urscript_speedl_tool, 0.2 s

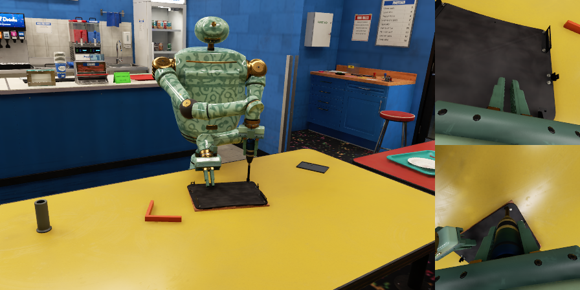R 162 506 1505, 0 100 -2, 99 0 -15, 36. L -11 630 1431, 15 70 -69, -98 0 -22, 12. Base. Camera 661, 1 30 95, 100 -3 0

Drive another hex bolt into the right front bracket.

speedl(in_tool([0.000, 0.000, 0.015, 0.00, 0.00, 0.00]), a=5) # right
rq_move(255) # right
speedl(in_tool([0.000, 0.000, 0.000, 0.00, 0.00, 0.00]), a=5) # left
rq_move(227) # left
set_base([0.000, 0.000, 0.00])
